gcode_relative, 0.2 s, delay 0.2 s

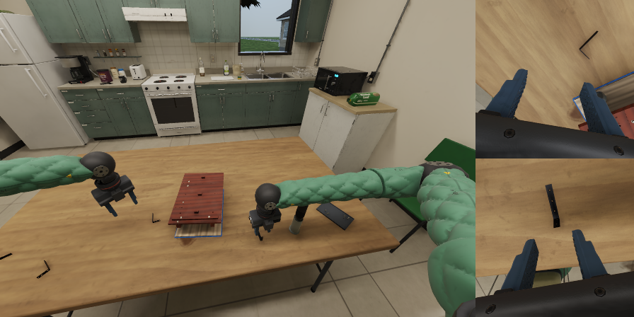R 496 -173 848, 0 0 -100, 10 -100 0, 42. L 620 356 951, 0 0 -100, 65 -76 0, 64. Base. Camera 148 -13 1488, 79 -13 -60, -16 -99 0

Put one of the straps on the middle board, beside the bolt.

T1 G91 G1 X0.7 Y-1.3 Z-20.0 A0.4 B0.0 C0.0 S28.2
